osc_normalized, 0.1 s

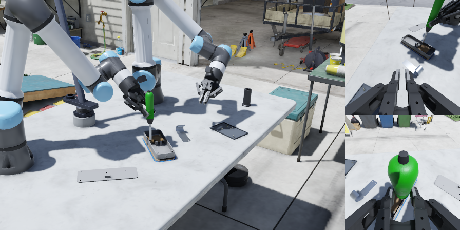R 367 0 158, 79 -8 -60, -10 -100 1, 31. L 473 268 151, 11 -82 -57, -99 -14 1, 12. Camera 1243 -1134 758, -51 76 -40, 83 56 2

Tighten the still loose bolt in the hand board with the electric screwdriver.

[-0.015, 0.012, 0.014, 0.000, 0.001, -0.007, 0.49, 0.000, 0.000, 0.000, 0.000, 0.000, 0.000, 0.72]
